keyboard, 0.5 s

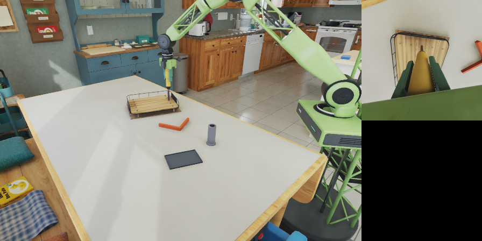R -82 425 1358, 0 100 1, 65 1 -76, 34. Base. Camera 600, 0 47 89, 100 1 0

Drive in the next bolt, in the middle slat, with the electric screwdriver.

> f1 s1 x34
